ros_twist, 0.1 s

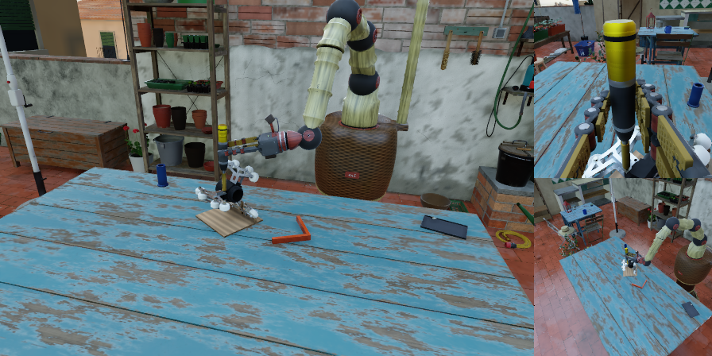R 625 -420 277, 19 -96 -21, -98 -19 1, 30. Base. Camera 1643 -17 664, -89 -22 -41, -25 97 2

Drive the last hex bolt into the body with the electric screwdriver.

twist: {linear: {x: -0.009, y: 0.005, z: 0.044}, angular: {x: 0.00, y: 0.00, z: 0.00}}
gripper: {position: 0.000}
cmd_vel: {linear: {x: 0.000, y: 0.000}, angular: {z: 0.00}}
